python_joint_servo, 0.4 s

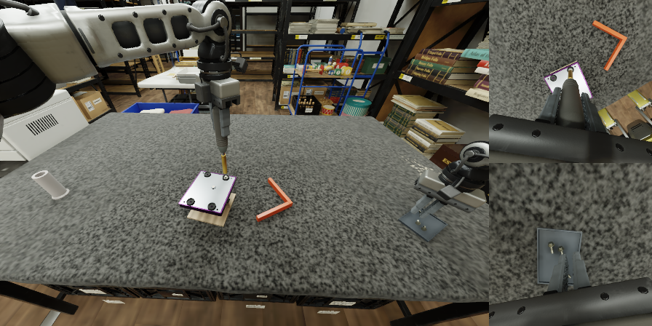R joints 86 79 -102 76 -83 74 -138, 399 -533 41, -1 6 -100, 72 69 4, 9. L joints 110 12 -98 65 -71 95 -1, 516 47 264, 0 0 -100, -81 -58 0, 32. Torso joints 345. Base. Camera 125 -3 468, 77 -2 -64, -3 -100 0
right.servo_j([1.499, 1.378, -1.787, 1.331, -1.455, 1.298, -2.406])
right.gripper.move(0.009)
left.servo_j([1.926, 0.205, -1.702, 1.136, -1.234, 1.666, -0.023])
left.gripper.move(0.032)
torso.move(0.345)
base.move(0.000, 0.000, 0.000)

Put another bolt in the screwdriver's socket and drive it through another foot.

right.servo_j([1.491, 1.377, -1.787, 1.302, -1.506, 1.283, -2.449])
right.gripper.move(0.010)
left.servo_j([1.927, 0.204, -1.701, 1.135, -1.233, 1.667, -0.023])
left.gripper.move(0.000)
